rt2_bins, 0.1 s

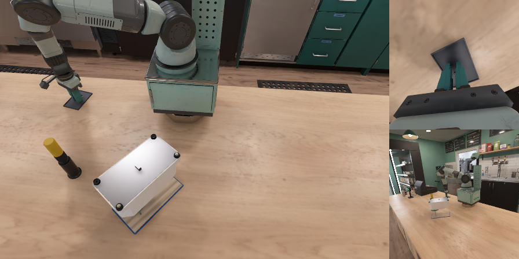R 4 -494 20, 0 0 -100, -45 -89 0, 13. Camera 726 97 756, -62 -5 -78, -8 100 1

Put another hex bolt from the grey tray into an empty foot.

0 127 128 127 128 128 128 220
